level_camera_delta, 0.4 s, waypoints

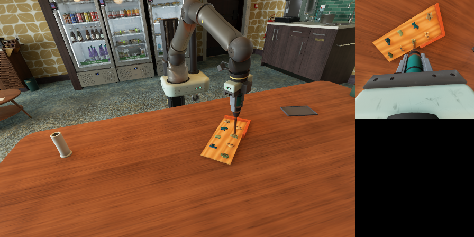R 213 349 628, 7 99 9, 78 -11 61, 33. Base. Camera 522, -4 53 85, 100 8 0

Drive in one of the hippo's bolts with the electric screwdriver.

R498495493491556509490
